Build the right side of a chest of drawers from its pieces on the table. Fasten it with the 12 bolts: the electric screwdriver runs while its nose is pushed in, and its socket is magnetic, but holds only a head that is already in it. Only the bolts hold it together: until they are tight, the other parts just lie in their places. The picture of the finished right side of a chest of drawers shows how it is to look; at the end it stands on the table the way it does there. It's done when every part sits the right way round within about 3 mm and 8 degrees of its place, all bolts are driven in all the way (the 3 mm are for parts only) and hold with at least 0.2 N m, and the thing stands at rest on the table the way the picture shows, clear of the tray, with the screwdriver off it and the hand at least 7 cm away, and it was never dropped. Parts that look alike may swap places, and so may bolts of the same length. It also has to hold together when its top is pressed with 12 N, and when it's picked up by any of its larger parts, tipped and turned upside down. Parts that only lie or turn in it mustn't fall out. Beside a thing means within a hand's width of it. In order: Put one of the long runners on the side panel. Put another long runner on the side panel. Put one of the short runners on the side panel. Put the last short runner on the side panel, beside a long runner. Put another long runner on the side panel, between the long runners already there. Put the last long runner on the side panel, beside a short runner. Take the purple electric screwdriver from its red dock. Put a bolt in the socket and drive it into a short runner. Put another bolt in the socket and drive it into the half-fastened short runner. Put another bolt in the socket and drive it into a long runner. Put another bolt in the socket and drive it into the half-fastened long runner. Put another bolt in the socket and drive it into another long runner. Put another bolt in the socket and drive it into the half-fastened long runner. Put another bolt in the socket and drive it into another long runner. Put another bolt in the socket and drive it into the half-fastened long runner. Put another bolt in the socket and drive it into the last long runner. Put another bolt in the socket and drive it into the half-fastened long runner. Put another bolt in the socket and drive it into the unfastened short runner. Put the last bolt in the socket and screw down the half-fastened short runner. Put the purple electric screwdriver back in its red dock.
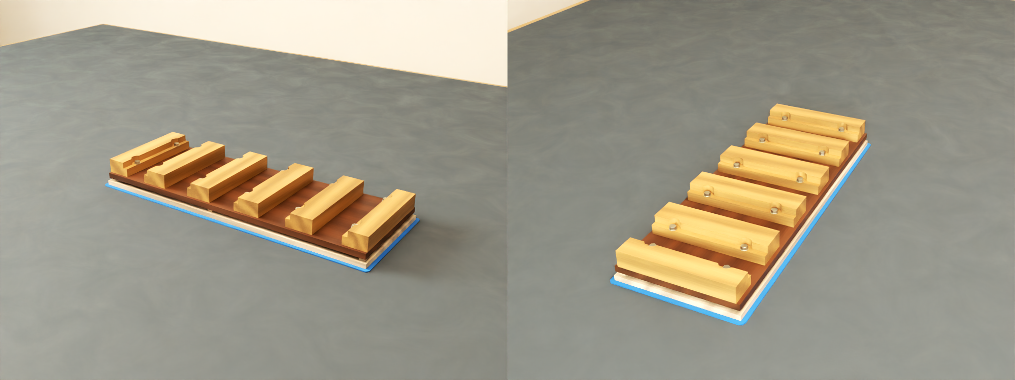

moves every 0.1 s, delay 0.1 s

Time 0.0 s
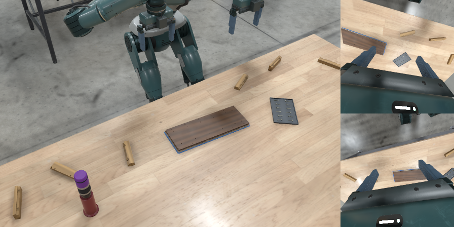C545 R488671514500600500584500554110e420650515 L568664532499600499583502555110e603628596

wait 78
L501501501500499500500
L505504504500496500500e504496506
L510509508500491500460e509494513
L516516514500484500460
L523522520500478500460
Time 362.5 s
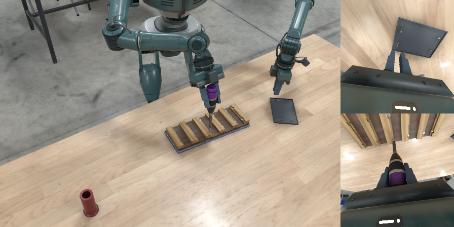C545 R537699464525588459585500552036e452660510 L608728514498600500494500400014e632641580

L501505500500499499500
hold
hold
hold
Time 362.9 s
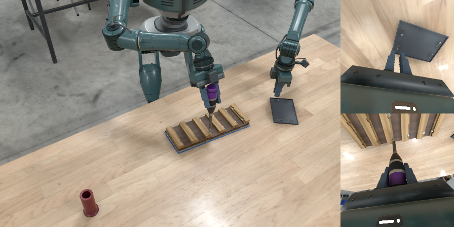C545 R537699464525588459585500552036e452660510 L609730515500600500496500400014e632642580

hold
hold
hold
hold
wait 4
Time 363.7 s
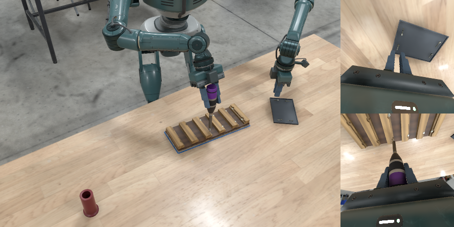C545 R537699464525588459585500552036e452660510 L609730515500600500496500400014e632642580

hold
hold
hold
hold
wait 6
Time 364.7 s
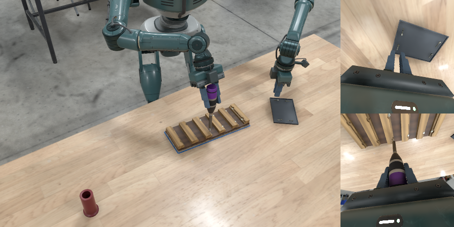C545 R537699464525588459585500552036e452660510 L609730515500600500496500400014e632642580

hold
hold
hold
hold
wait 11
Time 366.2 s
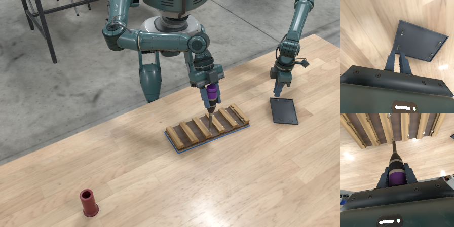C545 R537699464525588459585500552036e452660510 L609730515500600500496500400014e632642580

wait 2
L500500500500500500497
R500501501 L500507500505501500496
R499504501 L500518500514502499500
R498505501 L500521500515502499497
